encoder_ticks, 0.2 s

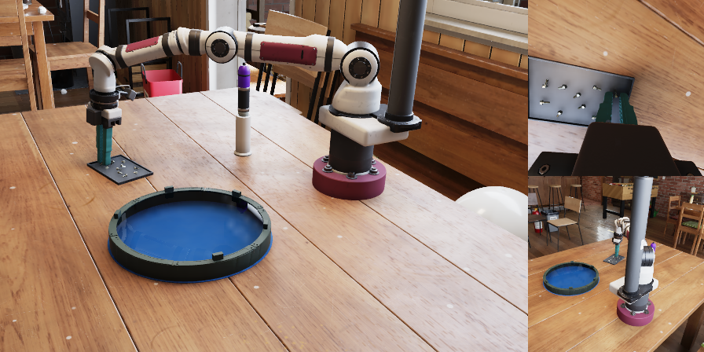R joints 36 80 27 -22 80 -82, 487 -349 17, 8 -4 -100, 38 -92 7, 10. Camera 787 1018 585, -44 -80 -41, -88 47 3
2457,2958,2357,1802,2957,1119,10

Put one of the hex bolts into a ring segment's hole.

2460,2944,2388,1811,2935,1124,10
